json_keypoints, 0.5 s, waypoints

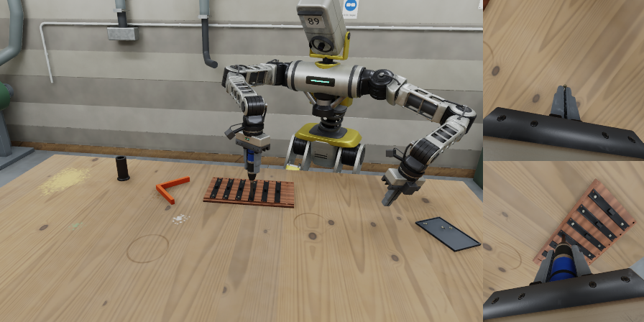R 553 -58 128, 0 0 -100, -26 -97 0, 32. L 408 354 51, -9 -35 -93, -71 68 -18, 2. Base. Camera 1491 454 623, -79 -46 -40, -51 86 1
{"right": {"points": [553.1, -58.3, 248.1, 559.6, -33.4, 128.1, 546.2, -83.3, 128.2]}, "left": {"points": [419.4, 395.5, 162.6, 400.4, 361.3, 48.6, 415.9, 346.4, 52.6]}, "base": [0.0, 0.0, 0.000]}

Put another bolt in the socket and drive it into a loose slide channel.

{"right": {"points": [553.3, -58.8, 242.2, 558.4, -38.5, 122.3, 547.6, -78.6, 122.2]}, "left": {"points": [452.9, 306.3, 157.1, 425.1, 239.2, 61.0, 441.9, 229.2, 65.3]}}
